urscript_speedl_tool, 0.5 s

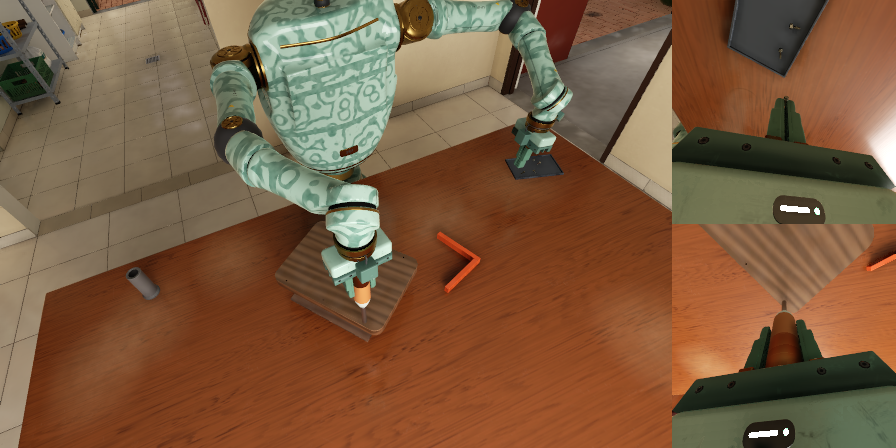R -22 598 364, -1 100 0, 90 1 43, 34. L 466 761 852, -13 99 -3, 30 1 -95, 2. Base. Camera 840, -9 75 65, 99 11 0

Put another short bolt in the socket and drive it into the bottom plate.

speedl(in_tool([0.000, 0.000, 0.001, 0.00, 0.00, 0.00]), a=5) # right
rq_move(198) # right
speedl(in_tool([-0.195, 0.017, -0.017, 0.18, -0.30, -1.75]), a=5) # left
rq_move(247) # left
set_base([0.000, 0.000, 0.000])
